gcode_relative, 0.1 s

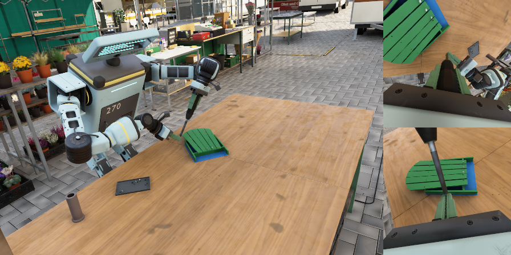R 454 36 865, 32 68 -66, 91 -42 0, 1. L 497 125 1006, -22 -47 -85, 6 -88 47, 33. Base. Camera 1285 -902 1484, -56 72 -41, 81 58 -9

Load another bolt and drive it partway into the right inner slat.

T1 G91 G1 X0.0 Y0.0 Z0.0 A0.0 B0.0 C0.0 S0.0
T2 G91 G1 X0.0 Y0.0 Z-0.7 A0.0 B0.0 C0.0 S0.0
